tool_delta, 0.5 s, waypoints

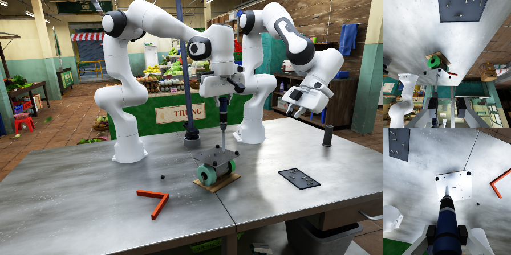R 114 205 931, 1 100 0, -84 1 -54, 31. L 394 265 940, -60 79 -15, 25 1 -97, 27. Camera 541, -1 31 95, 100 5 0

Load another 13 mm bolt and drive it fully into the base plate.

R500500503500500500469 L500500500500500500500
